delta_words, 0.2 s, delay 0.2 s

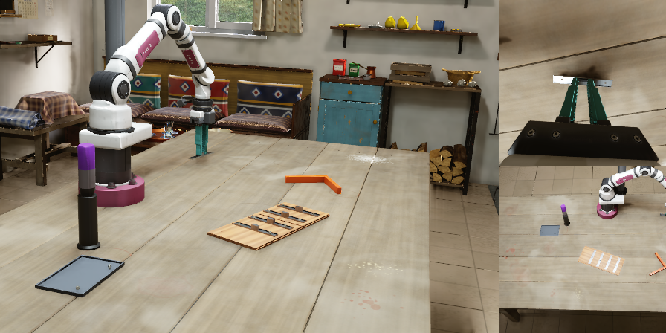R -141 441 1913, 0 100 2, 54 -2 84, 17. Camera 1242, 1 25 97, 100 -4 0

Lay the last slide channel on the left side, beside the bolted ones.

R right 41 up 21 near 76 ccw 7 close 17
